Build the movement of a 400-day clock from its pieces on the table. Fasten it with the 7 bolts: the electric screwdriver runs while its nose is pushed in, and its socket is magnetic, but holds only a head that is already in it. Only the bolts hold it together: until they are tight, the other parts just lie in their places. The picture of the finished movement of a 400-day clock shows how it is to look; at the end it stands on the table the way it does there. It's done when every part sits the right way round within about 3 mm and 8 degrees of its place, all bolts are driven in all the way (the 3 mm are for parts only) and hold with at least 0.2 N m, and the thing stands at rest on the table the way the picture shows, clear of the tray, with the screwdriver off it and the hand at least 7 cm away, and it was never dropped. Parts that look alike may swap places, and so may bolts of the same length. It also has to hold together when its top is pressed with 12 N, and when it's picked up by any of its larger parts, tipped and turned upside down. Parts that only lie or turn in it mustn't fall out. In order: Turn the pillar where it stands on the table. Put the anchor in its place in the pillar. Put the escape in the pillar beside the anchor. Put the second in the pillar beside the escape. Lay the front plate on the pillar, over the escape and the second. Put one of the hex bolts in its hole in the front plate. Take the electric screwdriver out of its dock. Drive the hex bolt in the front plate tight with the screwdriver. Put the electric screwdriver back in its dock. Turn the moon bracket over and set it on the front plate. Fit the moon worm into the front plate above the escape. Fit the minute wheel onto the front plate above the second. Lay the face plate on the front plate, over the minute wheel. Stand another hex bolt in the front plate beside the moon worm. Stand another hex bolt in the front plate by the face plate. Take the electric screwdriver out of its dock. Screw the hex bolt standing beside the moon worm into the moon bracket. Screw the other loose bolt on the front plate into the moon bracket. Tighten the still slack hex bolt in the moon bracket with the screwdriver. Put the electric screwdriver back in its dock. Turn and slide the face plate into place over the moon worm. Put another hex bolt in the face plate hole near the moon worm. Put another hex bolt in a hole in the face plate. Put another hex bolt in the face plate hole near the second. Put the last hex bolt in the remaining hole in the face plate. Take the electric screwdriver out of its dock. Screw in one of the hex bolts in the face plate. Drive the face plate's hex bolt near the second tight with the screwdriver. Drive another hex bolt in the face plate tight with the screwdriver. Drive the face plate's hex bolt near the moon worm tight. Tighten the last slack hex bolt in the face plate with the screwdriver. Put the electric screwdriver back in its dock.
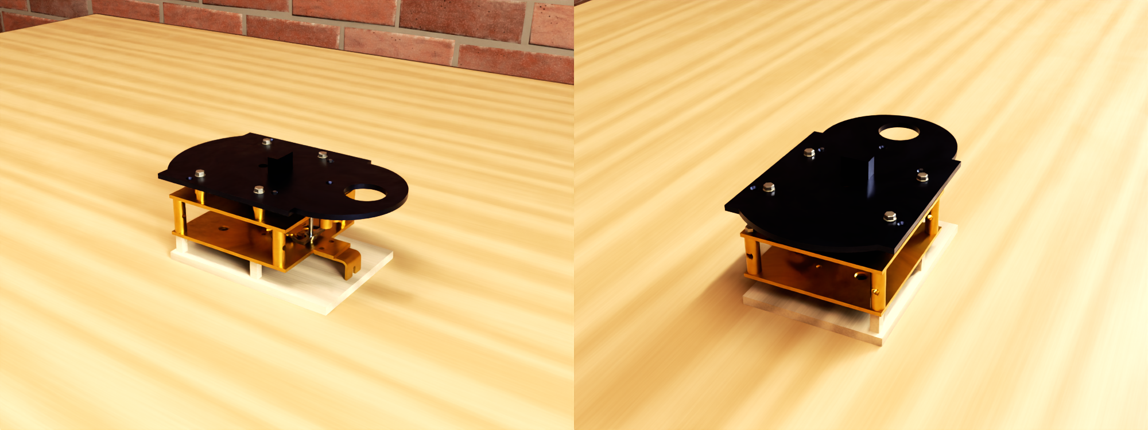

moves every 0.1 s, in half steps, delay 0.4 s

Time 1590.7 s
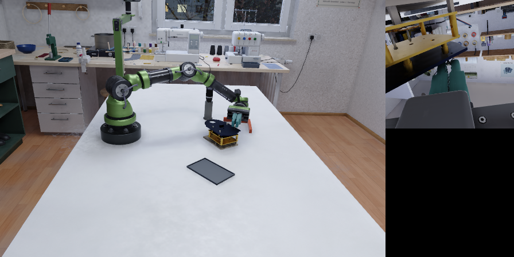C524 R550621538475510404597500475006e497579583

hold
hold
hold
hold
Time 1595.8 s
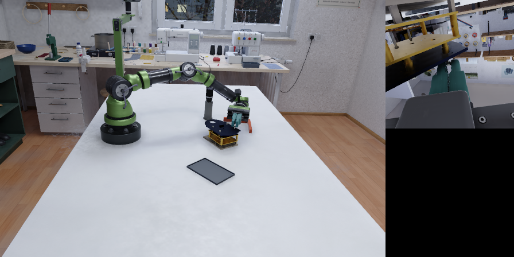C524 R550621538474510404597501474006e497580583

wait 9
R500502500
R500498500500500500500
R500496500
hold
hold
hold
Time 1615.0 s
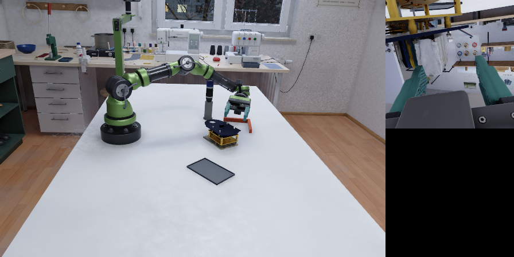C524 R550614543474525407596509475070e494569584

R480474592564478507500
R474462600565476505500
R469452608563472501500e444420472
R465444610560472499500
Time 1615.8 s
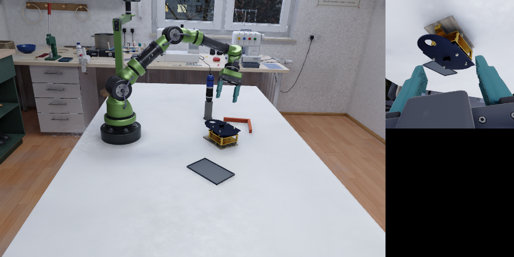C524 R541603577488588454595524522070e476535574

R462452559530482497500
R471462543521486495500
R481476526512492497500
R492490511506496499500
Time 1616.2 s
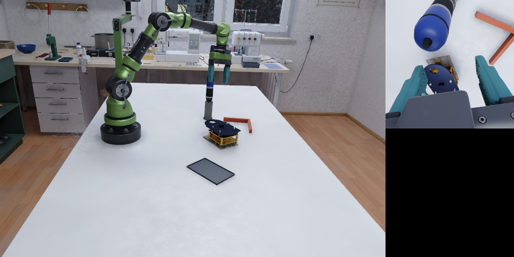C524 R532590598497599487588509547070e465524567

hold
hold
hold
hold
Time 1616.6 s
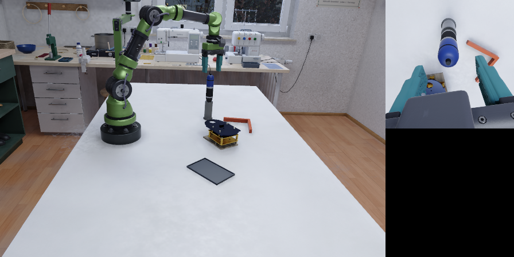C524 R526583606501600501584499555070e460521564

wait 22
R500500500500500500503
R500506500
R500512500500500500494
R500526500
R500540500500500500487
R500550500
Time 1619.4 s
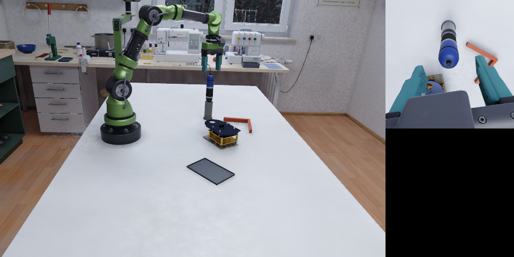C524 R527583606501600501583499555070e460521564

R500556500500500500494
R498556499
R498552499501500498500
R500542500
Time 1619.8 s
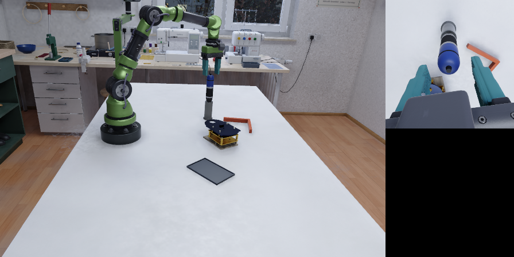C524 R527590606501600501583499555058e461522565

R500532500
R500522500
R500512500501500498503
hold
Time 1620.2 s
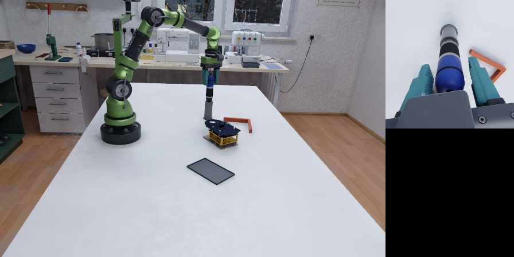C524 R526601606501600501583498555052e463523565

hold
R500500500500500500460
R500500500500500500460
R500500500500500500460
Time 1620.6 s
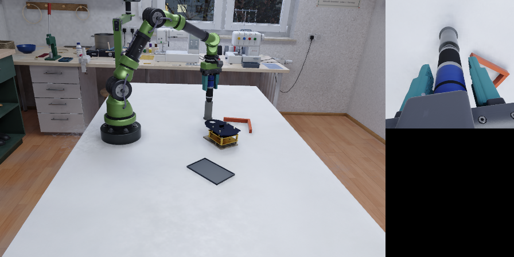C524 R526606606502600502583498555052e463523566

R500500500500500500460
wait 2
R500500500500500500460
R500500500500500500465
hold
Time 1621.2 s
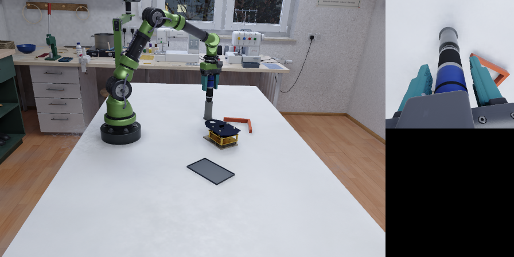C524 R526606606502600502583498555048e463523566

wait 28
R500494500
R500488500
R502472501
R502454501499500502500
R502440501
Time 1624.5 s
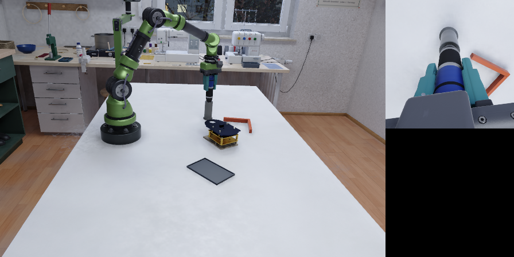C524 R526606606501600501583498555034e463523566

R500430500499500502500
R500426500
R503426500
R507442480500508500500
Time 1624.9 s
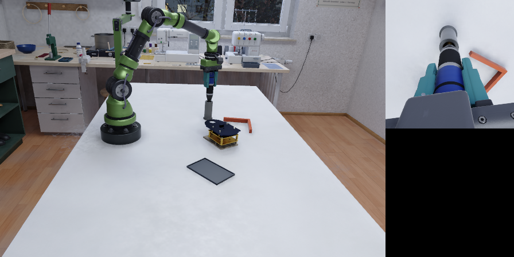C524 R526599606501600501583499555034e462522565

R514466453500520500500
R519484430500528500500
R523496418500532500500
R528500407500536500500
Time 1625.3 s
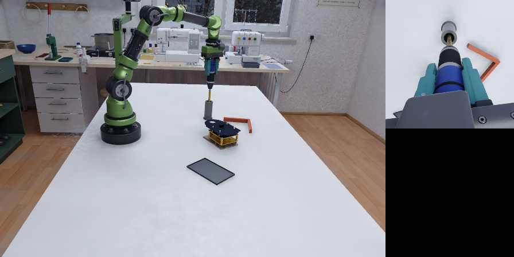C524 R527583606500600501584499555034e461521563

R528500404500538500500
R529498402500538500500
R530500403500538500500
R532502402498538499500e513504489
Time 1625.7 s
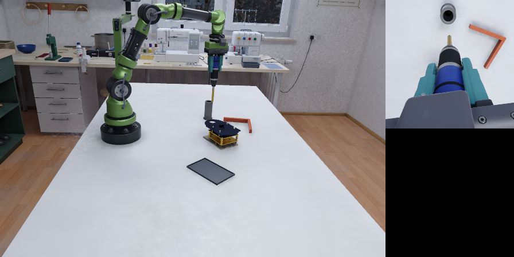C524 R531581590501600501594499535034e459519558

R532504402498538499500
R528502414500532500500
R522500429500528500500
R515500452500520500500
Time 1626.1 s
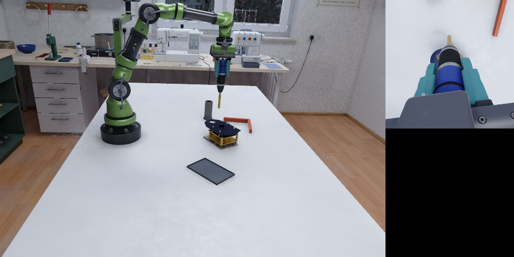C524 R537581568501600501600499507034e461519554

R510498470498512499500
R503498485497506500500
hold
hold
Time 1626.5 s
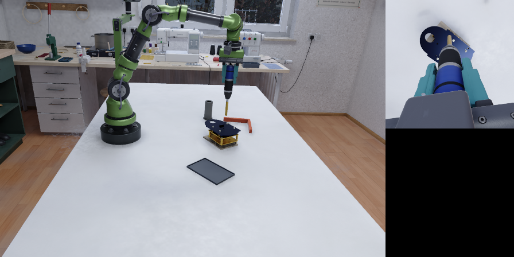C524 R543582551501600501599499483034e465521551

R500498500
hold
hold
hold
